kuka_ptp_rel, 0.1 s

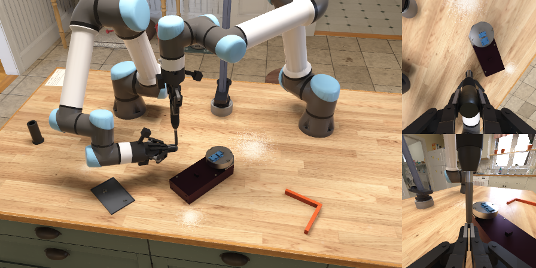R joints -7 25 116 67 39 13, 412 -141 110, -49 85 -18, 87 50 0, 2. L joints 45 18 77 95 90 -17, 400 -118 296, 0 -1 -100, 89 46 -1, 30. Camera 1408 142 1025, -76 -13 -64, -16 99 -1

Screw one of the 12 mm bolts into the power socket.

R: GRIP(0.0)
L: PTP_REL {A1 0.04, A2 -0.08, A3 0.13, A4 0.16, A5 -0.01, A6 4.28}
L: GRIP(0.0)
